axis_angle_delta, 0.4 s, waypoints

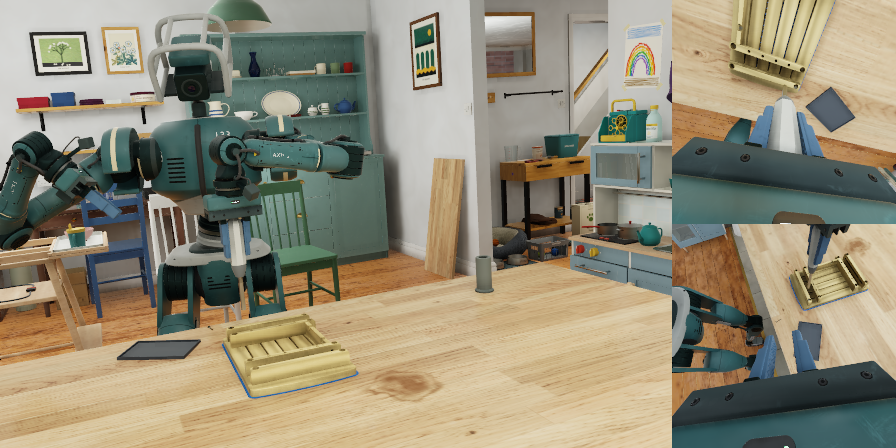R 376 -173 299, 0 70 -71, 99 8 8, 24. L 473 88 206, -6 -1 -100, 30 -96 -1, 30. Base. Camera 1716 162 447, -98 11 -16, 12 99 -8

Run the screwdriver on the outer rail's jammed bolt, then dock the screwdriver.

right position: 0.0 0.0 0.0
left position: 0.0 0.2 2.8; rotation: 0.07 0.08 0.99 0.5; gripper: 0.0
base: 0.0 0.0 0.0
